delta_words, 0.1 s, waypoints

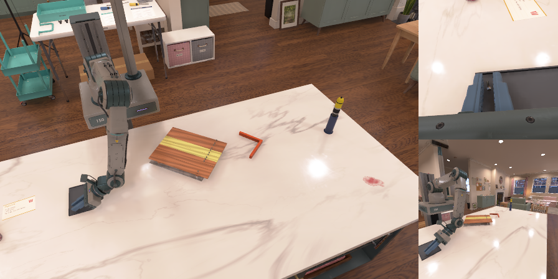R -572 1018 638, -82 51 -28, -32 1 95, 12. Base. Camera 1047, -1 70 71, 100 1 0

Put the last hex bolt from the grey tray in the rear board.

R down 5 ccw 9 B500500500
